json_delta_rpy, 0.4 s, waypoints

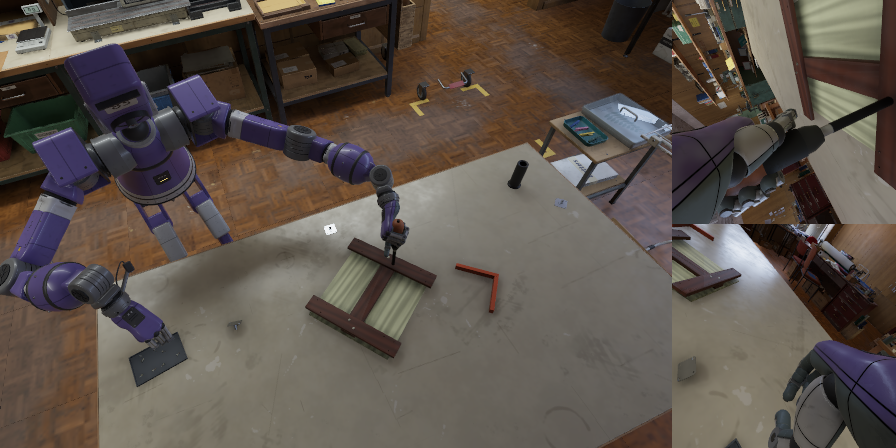R 554 -212 172, 0 -1 -100, 94 35 -1, 4, tips 18 33 107, 18 61 108, 6 43 74, -10 41 66. L 751 473 175, 90 27 -35, -25 96 10, 0, tips 65 -96 78, 21 -29 72, 5 -25 65, -11 -24 58. Base. Camera 1162 -44 1119, -51 33 -79, 60 80 -5

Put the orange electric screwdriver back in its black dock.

{"right": {"position": {"x": 0.1, "y": 0.1, "z": -0.1}, "grip": 0.04, "thumb": {"thumb_x": 0.1, "thumb_y": -0.5, "thumb_z": 0.5}, "index": {"index_x": -0.1, "index_y": -0.1, "index_z": -0.1}, "middle": {"middle_x": -0.1, "middle_y": 0.1, "middle_z": 0.2}, "ring": {"ring_x": 0.0, "ring_y": -0.1, "ring_z": -0.5}}, "left": {"position": {"x": -1.2, "y": 0.4, "z": -0.9}, "rotation": {"roll": 0.1, "pitch": -0.2, "yaw": 0.0}, "thumb": {"thumb_x": -0.8, "thumb_y": 0.4, "thumb_z": 1.2}, "index": {"index_x": 0.0, "index_y": -0.3, "index_z": -3.2}, "middle": {"middle_x": 0.3, "middle_y": -3.6, "middle_z": -3.0}, "ring": {"ring_x": 0.0, "ring_y": -3.2, "ring_z": -4.5}}}
